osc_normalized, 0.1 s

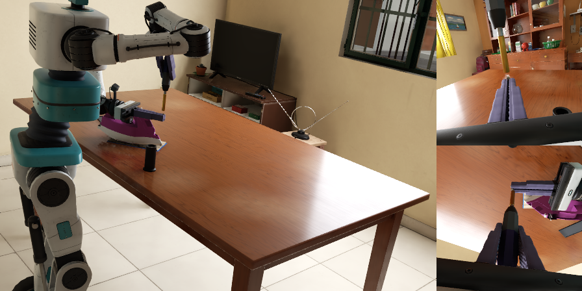R 415 51 337, 36 30 -88, -64 77 1, 29. L 403 48 174, 73 -68 0, -68 -73 0, 2. Base. Camera -276 -1712 726, 44 84 -32, 89 -43 12

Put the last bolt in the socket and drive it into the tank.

[0.000, 0.000, 0.000, 0.000, 0.000, 0.000, 0.70, -0.001, -0.003, 0.016, 0.000, 0.000, 0.000, 0.92, 0.000, 0.000, 0.000]
